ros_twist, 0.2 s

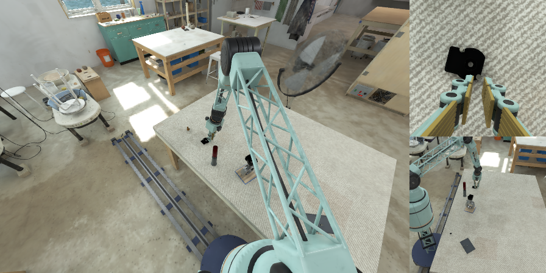R 835 339 48, 5 13 -99, 84 -55 -3, 17. Base. Head 12 50. Camera 55 226 1014, 63 13 -77, 21 -98 0

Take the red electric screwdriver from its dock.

twist: {linear: {x: -0.003, y: -0.006, z: 0.044}, angular: {x: 0.00, y: 0.00, z: 0.00}}
gripper: {position: 0.017}
cmd_vel: {linear: {x: 0.000, y: 0.000}, angular: {z: 0.00}}
head: {pan: 0.00, tilt: 0.00}
